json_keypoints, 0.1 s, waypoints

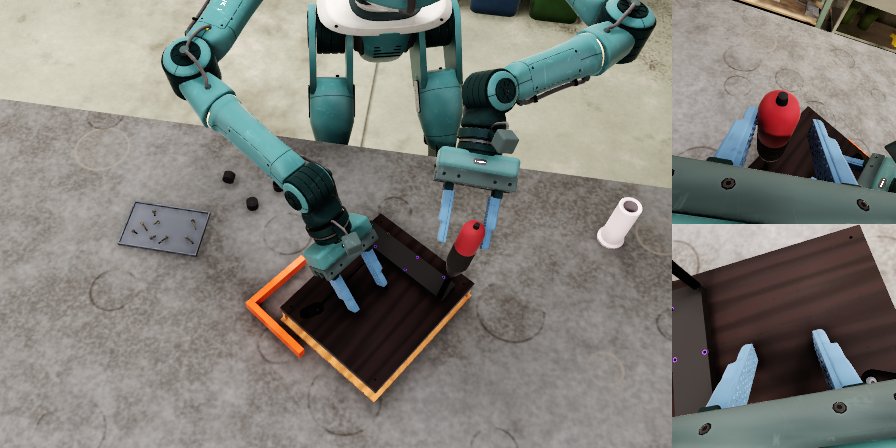R 649 -137 826, 48 39 -79, 63 -77 0, 56. L 668 -6 1006, 80 -25 -55, -26 -96 5, 50. Base. Camera 1154 -239 1830, -54 6 -84, 10 100 0
{"right": {"points": [591.8, -183.6, 920.1, 625.2, -107.3, 825.7, 673.2, -166.0, 825.7]}, "left": {"points": [571.9, 24.1, 1071.7, 658.8, -39.2, 1007.9, 677.1, 27.8, 1004.3]}, "base": [0.0, 0.0, 0.000]}

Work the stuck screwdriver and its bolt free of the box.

{"right": {"points": [593.9, -183.5, 905.5, 625.7, -108.7, 809.4, 673.7, -167.7, 809.4]}, "left": {"points": [589.4, 20.5, 1066.4, 676.1, -42.9, 1002.7, 694.6, 24.0, 999.1]}, "base": [0.0, -0.1, -0.001]}
